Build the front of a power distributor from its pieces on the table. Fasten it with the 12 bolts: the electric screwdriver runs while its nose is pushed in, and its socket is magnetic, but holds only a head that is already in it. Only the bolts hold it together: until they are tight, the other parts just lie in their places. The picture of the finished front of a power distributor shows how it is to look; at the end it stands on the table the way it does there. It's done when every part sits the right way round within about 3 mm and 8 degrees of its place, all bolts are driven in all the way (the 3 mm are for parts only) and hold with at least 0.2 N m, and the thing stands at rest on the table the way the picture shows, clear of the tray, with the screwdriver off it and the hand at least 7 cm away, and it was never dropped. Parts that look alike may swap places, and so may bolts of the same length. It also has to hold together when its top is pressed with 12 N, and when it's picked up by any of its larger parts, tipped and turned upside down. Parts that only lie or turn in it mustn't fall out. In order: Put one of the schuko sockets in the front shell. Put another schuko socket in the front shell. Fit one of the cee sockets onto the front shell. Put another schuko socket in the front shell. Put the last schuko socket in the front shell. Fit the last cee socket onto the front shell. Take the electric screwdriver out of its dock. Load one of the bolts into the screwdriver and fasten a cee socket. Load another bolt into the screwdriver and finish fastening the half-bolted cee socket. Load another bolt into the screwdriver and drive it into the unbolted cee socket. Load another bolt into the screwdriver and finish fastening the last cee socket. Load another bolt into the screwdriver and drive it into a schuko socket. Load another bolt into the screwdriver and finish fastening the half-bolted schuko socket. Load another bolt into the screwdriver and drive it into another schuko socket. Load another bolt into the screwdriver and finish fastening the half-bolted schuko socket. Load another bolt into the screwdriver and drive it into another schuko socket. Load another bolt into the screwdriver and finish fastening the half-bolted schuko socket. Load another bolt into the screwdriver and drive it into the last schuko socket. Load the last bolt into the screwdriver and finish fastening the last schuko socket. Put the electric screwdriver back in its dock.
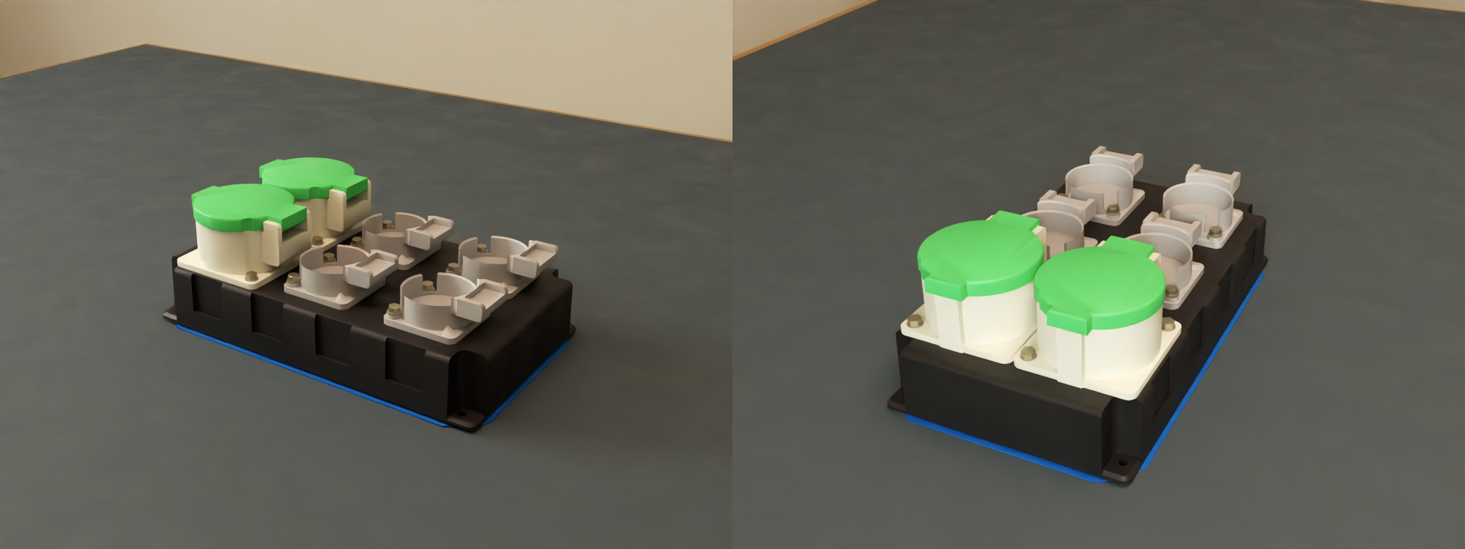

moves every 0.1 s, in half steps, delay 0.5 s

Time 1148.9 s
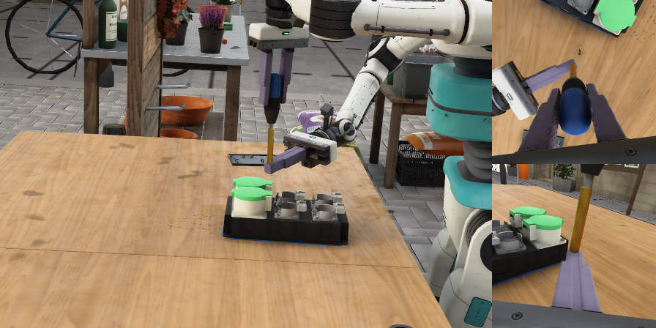C516 R520635698432517429428500569000e599580798 L520597699497600508414502448036e542539621

hold
hold
hold
hold
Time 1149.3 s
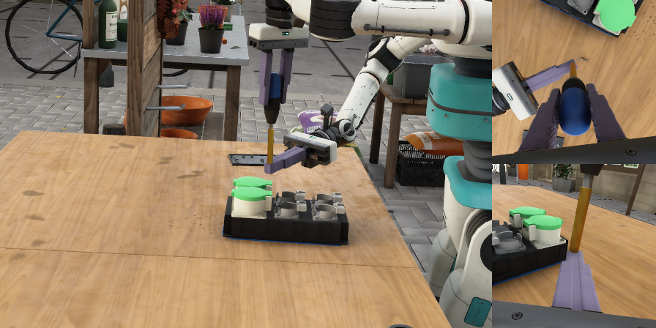C516 R520635698432517429428500569000e599580798 L520597699498600508414502449036e542539621

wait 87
R500500500500500500511
R504500503
R504498504
R509498509
R516498514
R520498519
R520496519
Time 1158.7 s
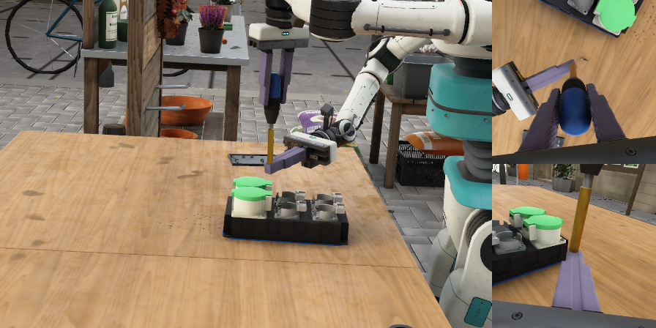C516 R520635698432517429428500569000e599580798 L520597699498600508414502449036e542539621

R516498514
R510498511
R505500506
hold
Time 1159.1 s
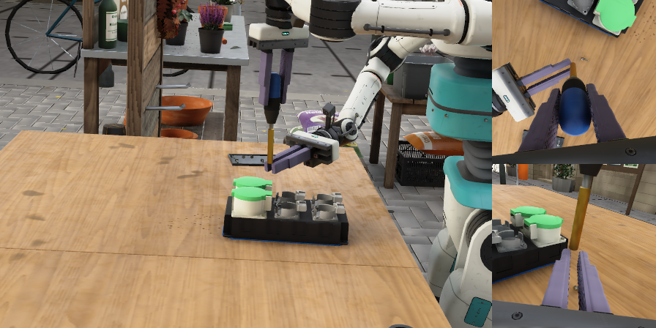C516 R522635700432517429428500569011e601579800 L520597699498600508414502449036e542539621

hold
hold
hold
hold
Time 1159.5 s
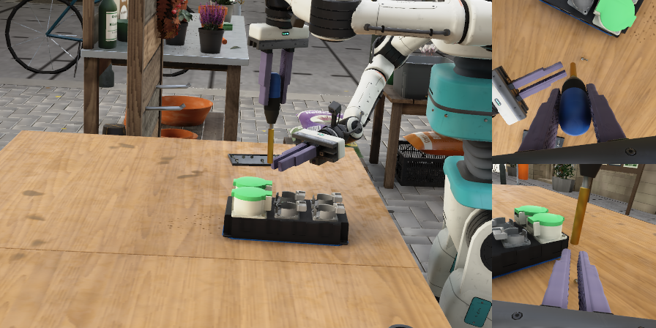C516 R526634703432517429428500569011e604578803 L520597699498600508414502449036e542539621

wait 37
R500500500499500498500 L504494496
R500500500497500495500 L509488487
R497500499494502487500 L514478471
R496500497490506480500 L523468451
R495500498488508472500 L532460438
R495504498487508469500 L537458426
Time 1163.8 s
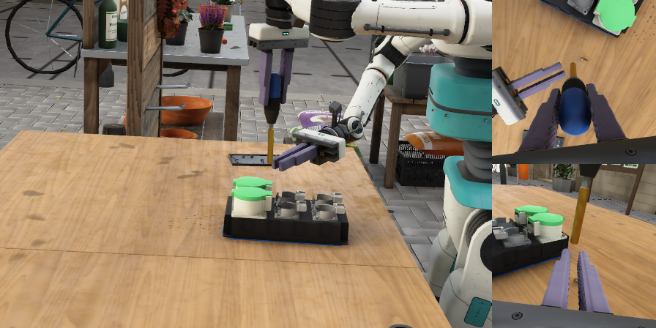C516 R526634704432517429428500569011e604578803 L520597699498600508414502449036e542539621

R495502498487508469500 L539460421
R496504496487510469500 L540468418
R494504496487510469500 L538474419
R496504496485510470500 L536480424e532490429
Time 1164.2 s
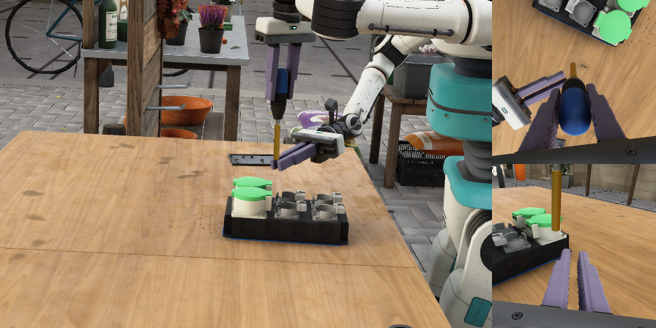C516 R525634703432521430430513571011e604577803 L524592691497600509414502448036e543537615

R496504497485512470500 L530486438
R496504500487514469500 L521492456
R495504498487514469500 L511494477
R495506498487514469500 L505498491
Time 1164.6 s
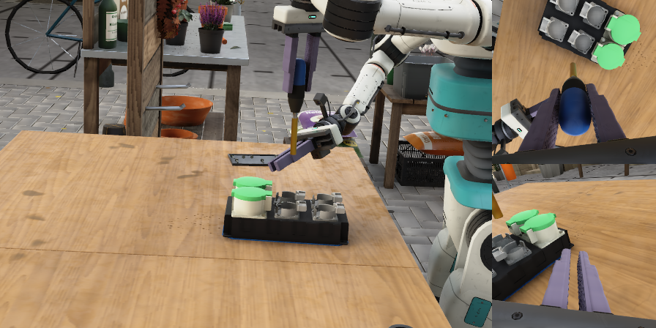C516 R524635703434530432441536573011e604576804 L533585674497600509414502449036e547535598

R495506498487514469500 L502498499
R495504498488516470500
R496504497488516470500
R496504497488516470500
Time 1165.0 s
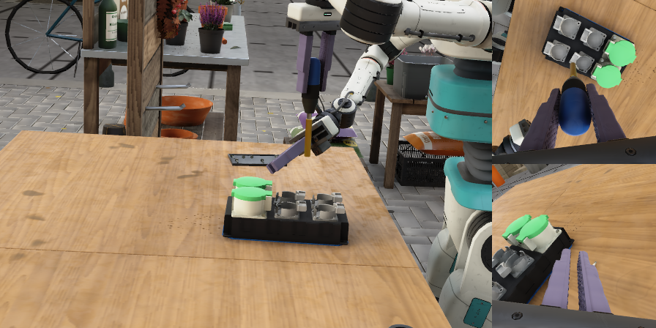C516 R523636702435538434459556572011e599573804 L538582662497600508414502448036e553534585

R495504498489518470500
R495504498489518470500
R495504498488518472500e472472485
R495504498488520472500
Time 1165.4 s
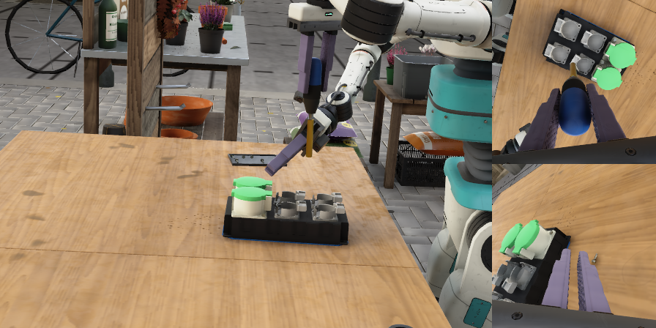C516 R522637701438546437482570569011e594568803 L538582662498600508414502449036e553534585

R496504497488520472500
R496506497490520471500
R495504498491522473500
R495504498491522473500
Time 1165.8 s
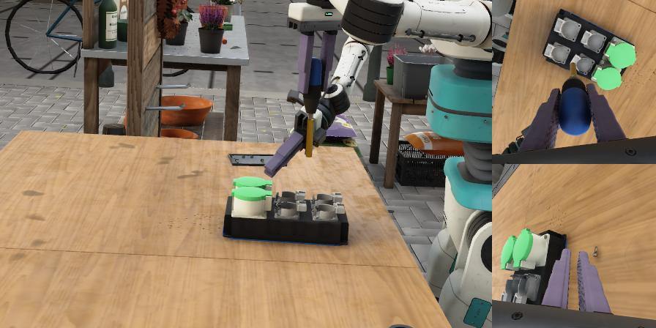C516 R521638701441554440507577563011e588563800 L538582662498600508414502449036e553534585

R496504497489522474500
R495504498491522473500
R495506498492524475500
R495504498492524475500
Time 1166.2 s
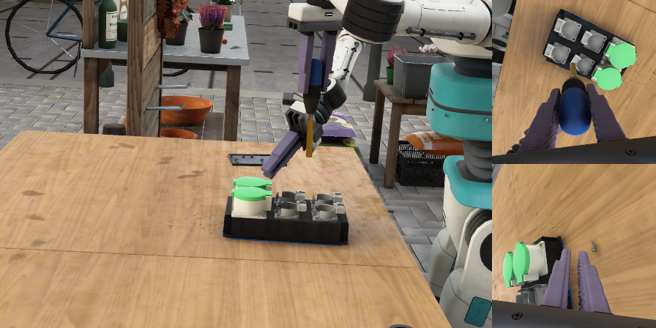C516 R520638700444561444533578553011e583558797 L538582662498600508414502449036e553534584

R496504497492524475500
R497504499492526475500
R496504497492526475500
R495504498493526477500
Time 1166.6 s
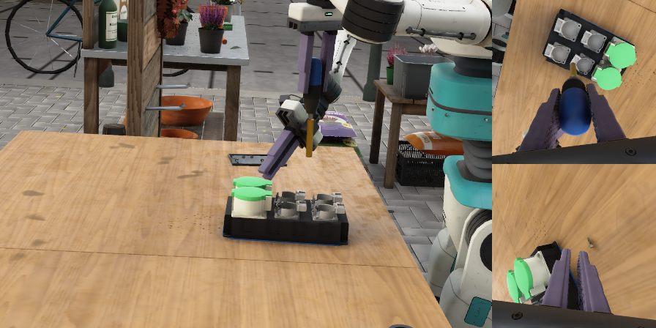C516 R519640700448568449556573540011e578554794 L538582662498600508414502449036e553534584

R495506498494526479500
R496504497494528479500
R496504497495528476500
R496504497496528478500
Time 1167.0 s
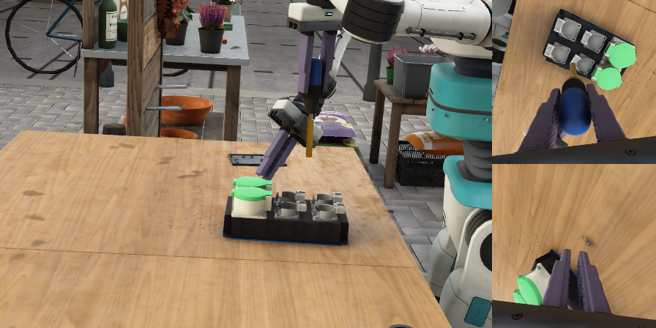C516 R518641700452575454575562523011e574551790 L538582662498600508414502449036e553534584

R496504500495528480500
R497506499494528479500
R496506500497530479500e488494479
R496504497497530479500
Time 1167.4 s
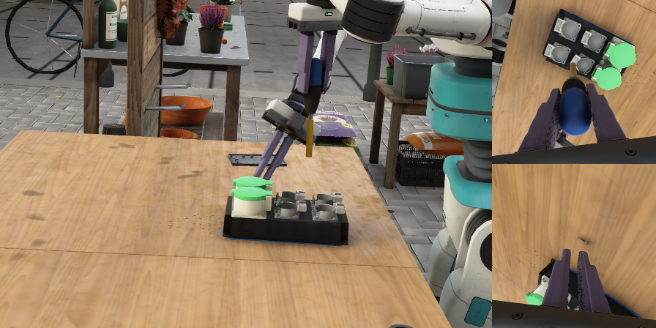C516 R517642699457580459587548503011e572550787 L538582662498600508414502449036e553534584

R497504499497530481500
R497506499497530481500
R496504500497532481500
R496504497498532483500
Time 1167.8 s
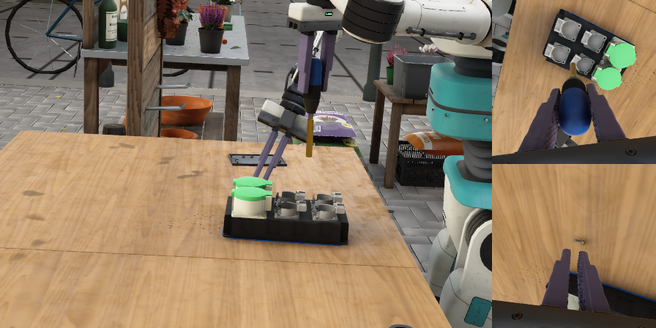C516 R516643699462586465593533481011e569549783 L538582662498600508414502449036e553534584

R496504497498532483500
R495504498498532483500
R496504500501532484500
R497504499501532484500
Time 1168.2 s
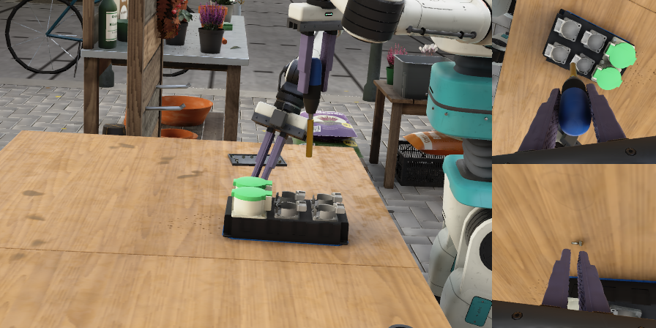C516 R515644699468590471589519459011e567549779 L538582662498600508414502449036e553533584

R497504499501532484500e488500477
R497506499502532486500
R496504500503532487500
R495502498501534488500
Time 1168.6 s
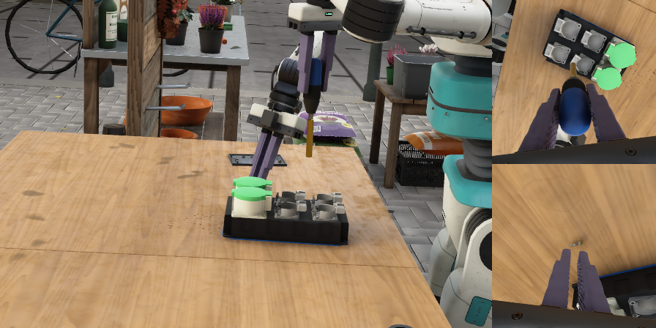C516 R514645698474594477578507438011e565551775 L538582662498600508414502449036e553533584

R497504499503534487500
R496504497503534487500
R496504497503534487500
R497506499505534488500e493500468
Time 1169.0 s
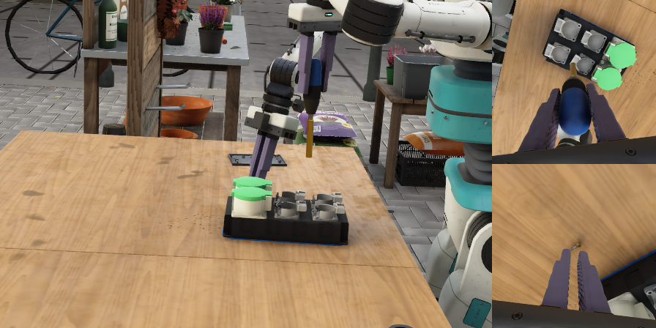C516 R513646698480597484561500421011e563552769 L538582662498600508414502449036e553535585

R497506499505534488500
R497504499506534490500
R497506499505532491500
R497506499505530493500
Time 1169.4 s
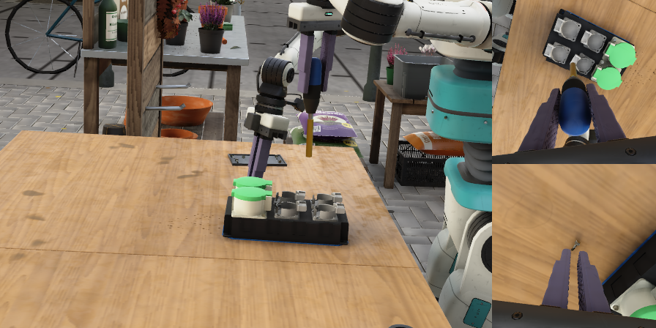C516 R512647698486598490539496408011e561553764 L538582662498600508414502449036e553534585

R497504499505524493500
R497502499503516496500
R499500498502510499500
R500500500
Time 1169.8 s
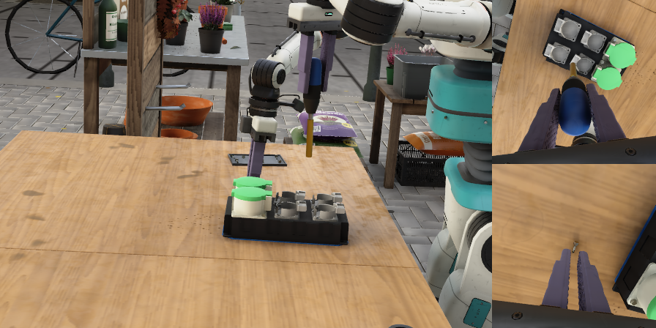C516 R512648698493600497514498401011e560554757 L538582662498600508414502449036e553534585

hold
hold
hold
hold
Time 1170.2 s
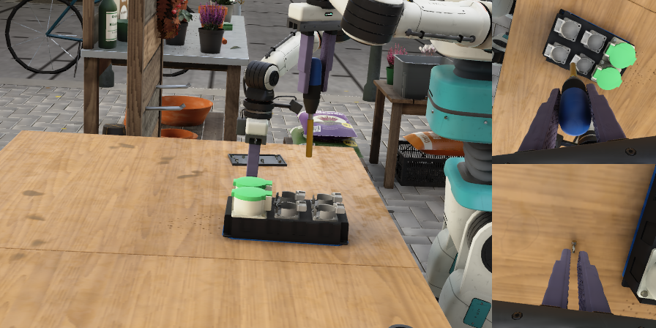C516 R511649698496600500497500400011e559555751 L538582661498600508414502449036e553534585

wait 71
R500504500500498500500
R499510503500496500500
R499516503500496500500
R499520503500494500500
R500522500
R500520500
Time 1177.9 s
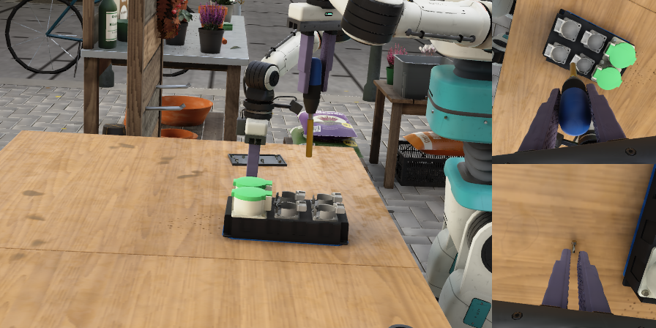C516 R511649697496600501496501400011e559555751 L538582662498600508414502449036e553534585

R500514500
R500506500e501498493
R500502500
hold
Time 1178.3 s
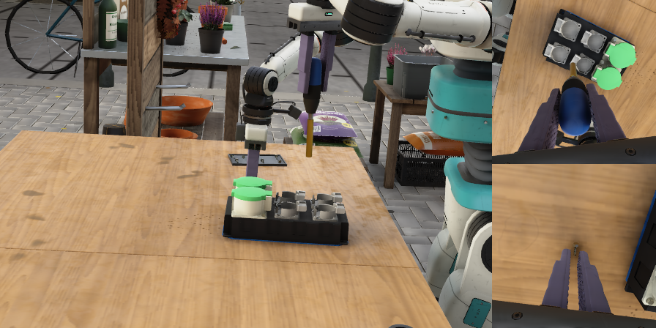C516 R511653698497600501500501400011e560557750 L538582662498600508414502449036e553534585

hold
R500502500500500500489
hold
hold
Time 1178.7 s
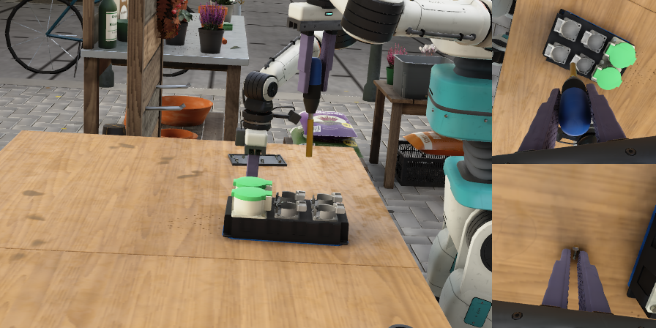C516 R511655698497600501500501400011e560559749 L538582662498600508414502449036e553534584

hold
hold
hold
hold
hold
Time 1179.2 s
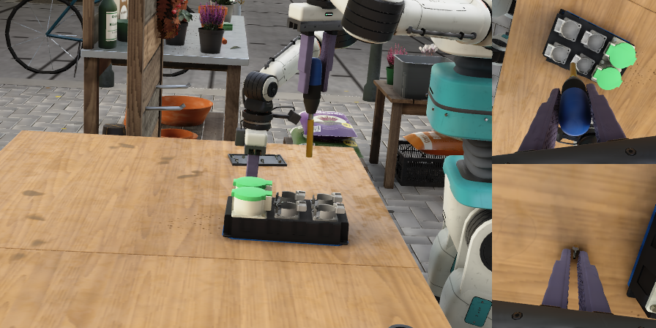C516 R511655698496600501500501400011e560559749 L538582662498600508414502449036e553534584

hold
hold
hold
hold
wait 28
